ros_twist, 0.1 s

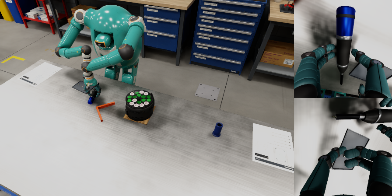R 327 -59 38, 31 10 -95, 90 30 33, 0, tips 0 0 145, 12 11 108, -12 11 109. L 432 53 24, 0 0 -100, 31 -95 0, 41, tips 0 30 146, 12 -28 146, -12 -28 146. Base. Camera 1305 875 1007, -68 -31 -67, -41 91 -1

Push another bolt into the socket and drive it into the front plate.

right_twist: {linear: {x: 0.000, y: 0.000, z: 0.000}, angular: {x: 0.00, y: 0.00, z: 0.00}}
right_gripper: {position: 0.000}
right_thumb: {thumb_x: 0.000, thumb_y: 0.000, thumb_z: 0.000}
right_index: {index_x: 0.000, index_y: 0.000, index_z: 0.000}
right_middle: {middle_x: 0.000, middle_y: 0.000, middle_z: 0.000}
left_twist: {linear: {x: 0.005, y: -0.010, z: 0.000}, angular: {x: -0.05, y: -0.12, z: 0.00}}
left_gripper: {position: 0.041}
left_thumb: {thumb_x: 0.000, thumb_y: 0.000, thumb_z: 0.000}
left_index: {index_x: 0.000, index_y: 0.000, index_z: 0.000}
left_middle: {middle_x: 0.000, middle_y: 0.000, middle_z: 0.000}
cmd_vel: {linear: {x: 0.000, y: 0.000}, angular: {z: 0.00}}
